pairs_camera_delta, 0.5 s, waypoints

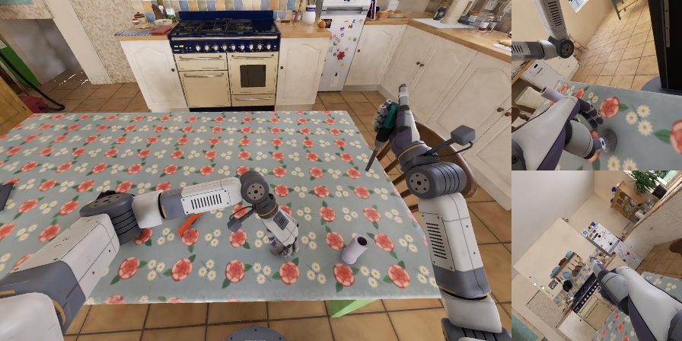R 292 -160 509, -75 -54 38, 66 -64 39, 0, tips 65 95 79, 22 48 79, 5 45 76, -11 42 73, -29 43 71. L 70 228 591, 0 69 73, -81 -42 40, 22, tips 15 -28 125, 23 -65 125, 6 -66 125, -10 -40 66, -21 -39 59. Base. Camera 1389, 0 -68 -73

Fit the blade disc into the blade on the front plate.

R: position x=+0 y=+0 z=-1 rotation rx=-0.3 ry=+0.2 rz=-0.1 thumb thumb_x=-1 thumb_y=+0 thumb_z=+1 index index_x=+0 index_y=+0 index_z=-4 middle middle_x=+0 middle_y=+0 middle_z=-5 ring ring_x=+0 ring_y=+1 ring_z=-3 little little_x=+0 little_y=+1 little_z=-1 | L: position x=+5 y=+14 z=+19 rotation rx=+0.4 ry=+0.0 rz=+0.0 grip=-2 thumb thumb_x=+0 thumb_y=-1 thumb_z=+0 index index_x=+0 index_y=+1 index_z=+0 middle middle_x=+0 middle_y=+2 middle_z=+0 ring ring_x=+0 ring_y=+0 ring_z=-1 little little_x=+0 little_y=+0 little_z=+0 | base forward=+0 left=+0 turn_left=+0.0
